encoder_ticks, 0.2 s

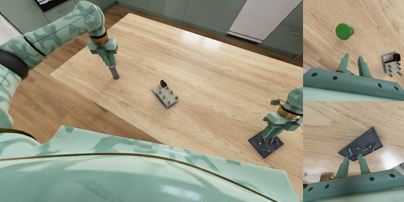R joints 75 69 -103 78 121 -102 32, 326 -524 62, -47 -7 -88, 17 -99 -1, 29. L joints 70 49 -63 93 113 -118 90, 510 301 191, 0 0 -100, 19 -98 0, 29. Torso joints 346. Base. Camera 125 12 602, 45 9 -89, 19 -98 0
2898,2836,875,2939,3429,891,2410,29,2842,2605,1327,3104,3336,700,3070,29,346,0,0,2048

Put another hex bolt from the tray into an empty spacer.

2872,2798,871,2828,3472,880,2387,29,2842,2605,1328,3103,3336,700,3070,29,346,0,0,2048
